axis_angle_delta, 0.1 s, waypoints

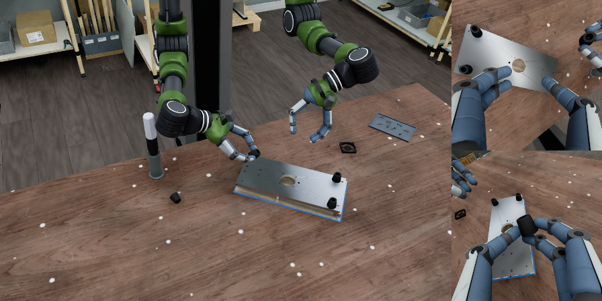R 528 -248 939, 72 46 -52, 51 -86 -6, 8, tips 0 -16 145, 12 19 146, -12 0 143. L 561 -85 959, 12 -48 -87, -67 -68 28, 43, tips 0 31 145, 12 -30 146, -12 -30 146. Base. Camera 1125 -775 1683, -59 44 -68, 58 81 2

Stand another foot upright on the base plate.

right position: 3.1 8.1 -0.6; rotation: 0.21 -0.72 0.66 18.2; gripper: 0.0; thumb: 0.0 0.7 -0.3; index: 0.0 -1.2 -0.4; middle: 0.0 0.0 0.0
left position: 0.0 0.0 0.0; rotation: 0.84 0.43 0.34 0.2; gripper: 4.4; index: 0.0 0.0 0.0; middle: 0.0 0.0 0.0
base: 0.0 0.0 0.0
